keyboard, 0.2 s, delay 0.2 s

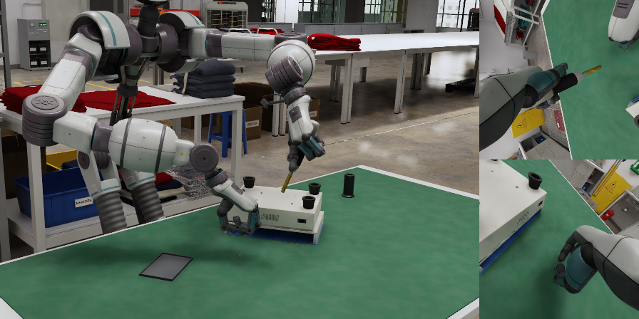R 12 651 1582, -8 100 5, 97 9 -23, 0, tips 24 45 133, 27 72 135, 9 54 92. L 242 410 1573, 66 74 13, 15 -30 94, 0, tips 85 -118 98, 31 -49 98, 7 -50 89. Base. Camera 715, 1 26 97, 100 -3 0

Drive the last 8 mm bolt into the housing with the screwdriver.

R> a2 f5 s4 e8
